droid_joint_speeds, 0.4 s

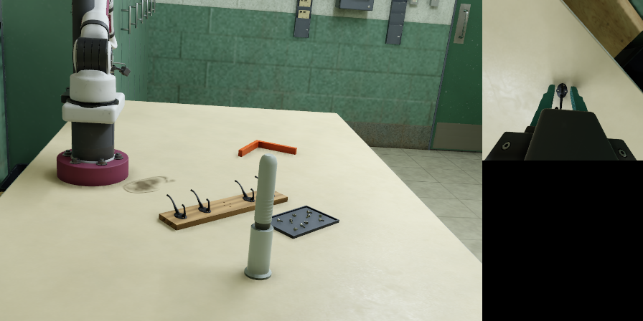R joints -95 53 82 -9 55 -140, -57 466 784, -6 -4 -100, -61 79 0, 30. Camera 238 -1351 1252, 9 95 -31, 99 -7 8

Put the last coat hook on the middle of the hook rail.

[-0.07, -0.05, 0.11, -0.12, -0.16, 0.24, 0.63]
